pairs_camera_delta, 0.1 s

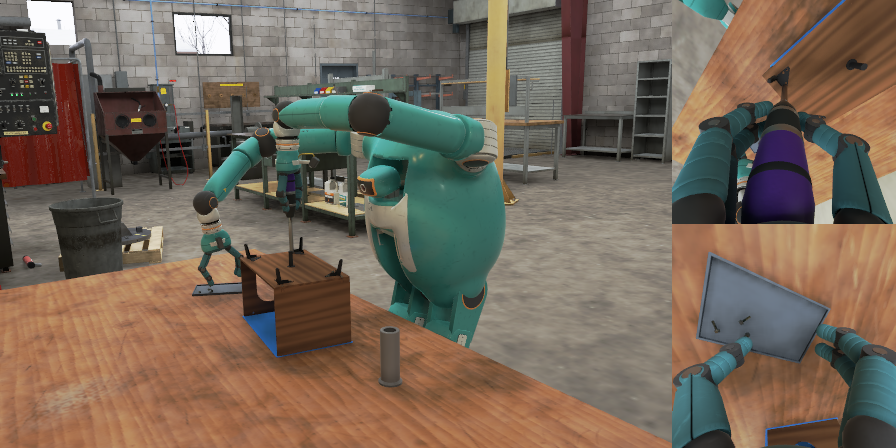R -337 159 1836, 18 94 29, 83 -30 46, 70, tips 0 -44 144, 12 43 145, -12 43 145. L -123 -48 1589, 0 97 23, -31 22 -92, 21, tips 0 20 144, 12 -19 146, -12 -17 145. Base. Camera 1319, -3 -98 -20

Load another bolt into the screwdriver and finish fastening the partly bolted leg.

R: position x=+0 y=-1 z=+0 rotation rx=+0.0 ry=+0.0 rz=+0.1 grip=-1 thumb thumb_x=+0 thumb_y=+0 thumb_z=+0 index index_x=+0 index_y=-1 index_z=+0 middle middle_x=+0 middle_y=-1 middle_z=+0 | L: position x=-1 y=-26 z=-5 rotation rx=+0.2 ry=+0.0 rz=+0.1 grip=-15 thumb thumb_x=+0 thumb_y=-30 thumb_z=-15 index index_x=+0 index_y=+25 index_z=-11 middle middle_x=+0 middle_y=+20 middle_z=-10 | base forward=+0 left=+0 turn_left=+0.0
